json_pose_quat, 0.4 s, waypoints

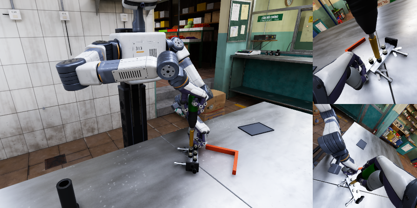R 545 -40 198, -8 6 -99, 18 98 4, 23, tips 16 29 124, 24 65 126, 6 71 126, -10 43 56, -22 41 50. L 526 13 10, 10 -26 -96, -95 -31 -2, 0, tips 18 -44 101, 20 -51 104, 7 -45 62, -10 -43 56, -21 -41 51. Camera 1041 -486 474, -81 48 -35, 51 86 -2
{"right": {"position": [0.545, -0.040, 0.198], "rotation": [0.044, -0.088, -0.995, -0.025], "gripper": 0.023, "thumb": [0.016, 0.029, 0.124], "index": [0.024, 0.065, 0.126], "middle": [0.006, 0.071, 0.126], "ring": [-0.010, 0.043, 0.056], "little": [-0.022, 0.041, 0.050]}, "left": {"position": [0.526, 0.013, 0.010], "rotation": [0.074, 0.802, -0.581, 0.118], "gripper": 0.000, "thumb": [0.018, -0.044, 0.101], "index": [0.020, -0.051, 0.104], "middle": [0.007, -0.045, 0.062], "ring": [-0.010, -0.043, 0.056], "little": [-0.021, -0.041, 0.051]}}

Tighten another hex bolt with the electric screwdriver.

{"right": {"position": [0.552, -0.046, 0.198], "rotation": [0.058, -0.087, -0.994, -0.037], "gripper": 0.008, "thumb": [0.018, 0.055, 0.114], "index": [0.022, 0.056, 0.123], "middle": [0.006, 0.054, 0.120]}, "left": {"position": [0.523, 0.014, -0.008], "rotation": [0.077, 0.804, -0.580, 0.108], "thumb": [0.018, -0.046, 0.103], "index": [0.020, -0.047, 0.105], "middle": [0.007, -0.045, 0.063]}}
